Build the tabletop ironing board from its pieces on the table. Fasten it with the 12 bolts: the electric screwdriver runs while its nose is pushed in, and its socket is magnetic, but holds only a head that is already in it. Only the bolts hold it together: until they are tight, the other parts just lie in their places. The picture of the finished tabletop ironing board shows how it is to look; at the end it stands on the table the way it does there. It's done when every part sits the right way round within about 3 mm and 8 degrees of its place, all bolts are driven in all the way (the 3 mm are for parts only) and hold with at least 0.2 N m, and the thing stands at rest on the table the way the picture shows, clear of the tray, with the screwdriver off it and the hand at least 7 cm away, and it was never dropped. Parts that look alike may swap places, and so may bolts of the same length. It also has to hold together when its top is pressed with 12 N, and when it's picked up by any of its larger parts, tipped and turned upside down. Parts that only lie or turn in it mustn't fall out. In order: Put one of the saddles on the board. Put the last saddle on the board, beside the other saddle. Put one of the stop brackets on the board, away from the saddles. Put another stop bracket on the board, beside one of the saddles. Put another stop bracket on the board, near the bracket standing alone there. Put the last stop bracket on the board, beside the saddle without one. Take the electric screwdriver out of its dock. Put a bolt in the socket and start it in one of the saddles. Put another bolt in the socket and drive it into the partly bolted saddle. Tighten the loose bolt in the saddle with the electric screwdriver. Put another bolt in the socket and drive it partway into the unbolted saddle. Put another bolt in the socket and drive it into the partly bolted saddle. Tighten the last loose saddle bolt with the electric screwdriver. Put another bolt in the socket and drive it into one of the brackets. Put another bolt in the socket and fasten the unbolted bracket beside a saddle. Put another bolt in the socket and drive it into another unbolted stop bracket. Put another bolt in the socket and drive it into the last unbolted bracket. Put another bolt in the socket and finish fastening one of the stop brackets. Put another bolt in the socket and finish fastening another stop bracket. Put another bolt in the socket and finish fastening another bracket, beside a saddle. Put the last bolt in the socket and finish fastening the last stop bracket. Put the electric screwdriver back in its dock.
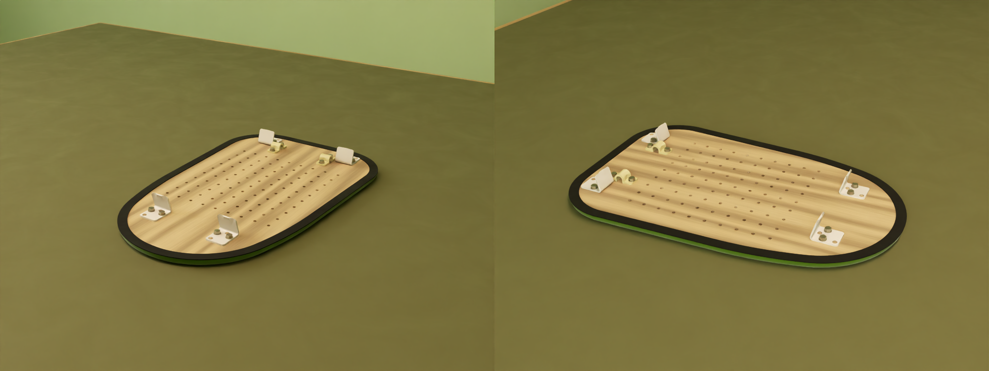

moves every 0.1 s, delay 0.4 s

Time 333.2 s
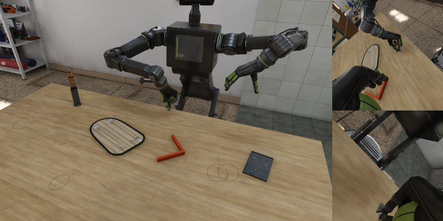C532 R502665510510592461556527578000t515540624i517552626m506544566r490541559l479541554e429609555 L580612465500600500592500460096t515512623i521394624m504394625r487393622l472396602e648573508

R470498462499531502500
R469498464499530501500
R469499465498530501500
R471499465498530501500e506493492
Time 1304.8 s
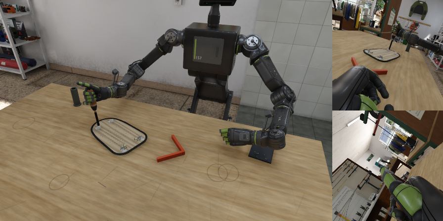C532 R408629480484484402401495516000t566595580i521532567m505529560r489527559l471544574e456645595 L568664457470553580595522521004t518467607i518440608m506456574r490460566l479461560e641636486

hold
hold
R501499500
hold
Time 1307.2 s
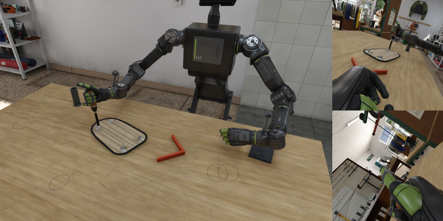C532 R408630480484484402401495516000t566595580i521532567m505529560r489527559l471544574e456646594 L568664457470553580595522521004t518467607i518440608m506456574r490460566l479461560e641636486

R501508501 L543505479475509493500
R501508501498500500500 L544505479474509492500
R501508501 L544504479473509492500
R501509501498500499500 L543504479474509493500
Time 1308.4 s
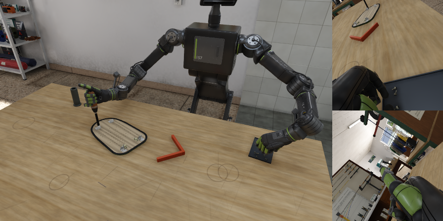C532 R409632481485482403402494517000t566595580i521532567m506529560r489527559l471544574e458648594 L609676434503599515598500480003t518467607i518440608m506456574r490460566l479461560e655622486

hold
hold
R500509500
hold
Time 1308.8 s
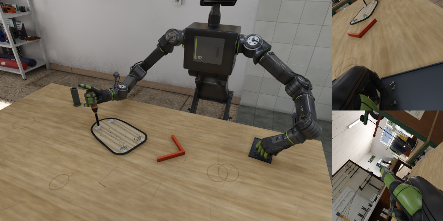C532 R409632481485482403402494517000t566595580i521532567m506529560r489527559l471544574e458648594 L608678433503599515598500480003t518467607i518440608m506456574r490460566l479461560e655623486

hold
R500509500
R500509499499500499500
hold
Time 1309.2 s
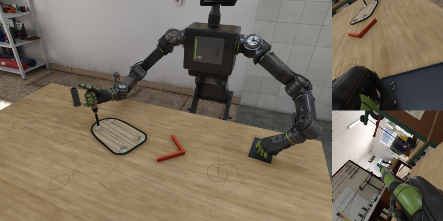C532 R409632481485482403402494517000t566595580i521532567m506529560r489527559l471544574e458648594 L608678433503599515598500480003t518467607i518440608m506456574r490460566l479461560e655623486

hold
hold
hold
hold
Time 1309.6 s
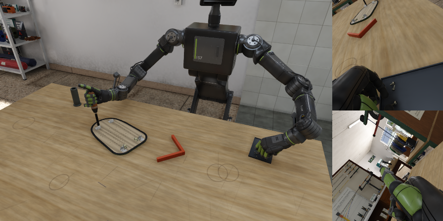C532 R409632480485483403402494517000t566595580i521532567m506529560r489527559l471544574e458648594 L608678433503599515598500480003t518467607i518440608m506456574r490460566l479461560e655623486

hold
hold
hold
hold
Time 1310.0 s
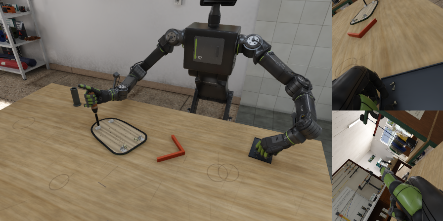C532 R408632480485483403402494517000t566595580i521532567m506529560r489527559l471544574e458648594 L608678433503599515598500480003t518467607i518440608m506456574r490460566l479461560e655623486

hold
hold
hold
hold
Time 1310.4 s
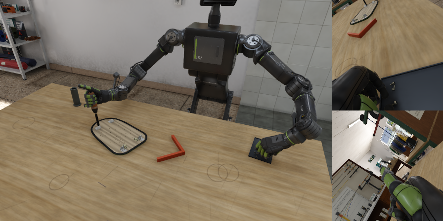C532 R408632480485483403402494517000t566595580i521532567m506529560r489527559l471544574e458648594 L608678433503599515598500480003t518467607i518440608m506456574r490460566l479461560e655623486

R500508501r500503496
R500507501
R499504500499500499500
R499500499501500499500
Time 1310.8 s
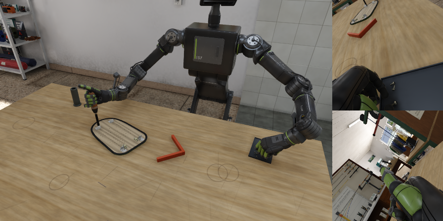C532 R409632480485483403401494516000t566595579i521532567m506529560r489527559l471544573e458648594 L608678433503599515598500480003t518467607i518440608m506456574r490460566l479461560e655623486

R499498500
R500498501500500500500
hold
R500500502
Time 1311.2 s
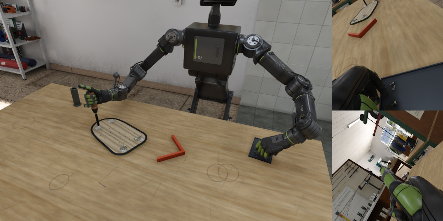C532 R408632480485484403401495516000t566595579i521532567m506529560r489527559l471544574e458647594 L608678433503599515598500480003t518467607i518440608m506456574r490460566l479461560e655623486

R501507503497500500500
R502514504495501500500
R502512503
R502509500499500499500
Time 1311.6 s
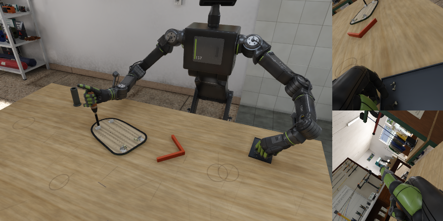C532 R408632479485484402401495516000t566595579i521532567m506529560r489527559l471544574e457647594 L608678433503599515598500480003t518467607i518440608m506456574r490460566l479461560e655623486

R500508499500500499500
R499507498
R499504499500500499500
R500501499500500499500 L499499501
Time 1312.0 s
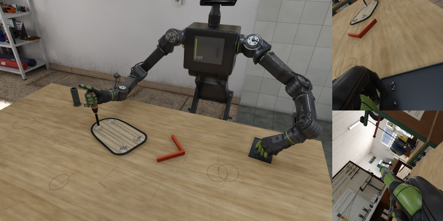C532 R409632481484481403402494517000t566595579i522532567m506529560r489527559l471544574e459648594 L608678433503599515598500480003t518467607i518440608m506456574r490460566l479461560e655623486

R499498500500500499500
R499497501
R500498501500500500500
R500499501
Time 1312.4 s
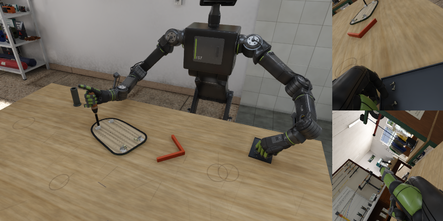C532 R409632480485484402402494516000t566595579i522532567m506529560r489527559l471544574e458648594 L608678433503599515598500480003t518467607i518440608m506456574r490460566l479461560e655623486

hold
hold
hold
hold
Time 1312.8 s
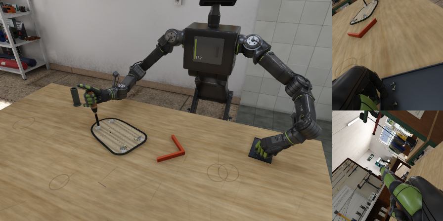C532 R408632479485485402401495516000t566595579i521532567m506529560r489527559l471544574e458647594 L608678433503599515598500480003t518467607i518440608m506456574r490460566l479461560e655623486

hold
hold
hold
hold
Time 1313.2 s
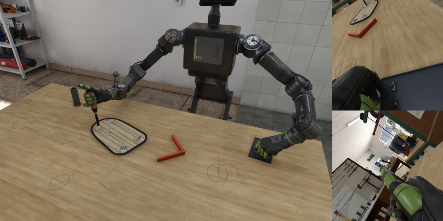C532 R408632479485484402401495516000t566595579i521532567m506529560r489527559l471544574e458647594 L608678433503599515598500480003t518467607i518440608m506456574r490460566l479461560e655623486

hold
hold
hold
hold
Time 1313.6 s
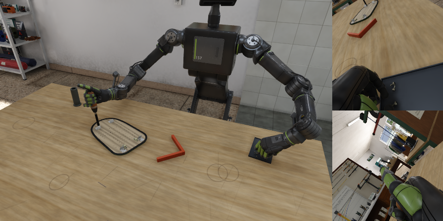C532 R408632479485484402401495516000t566595579i521532567m506529560r489527559l471544574e458647594 L608678433503599515598500480003t518467607i518440608m506456574r490460566l479461560e655623486

hold
hold
hold
hold
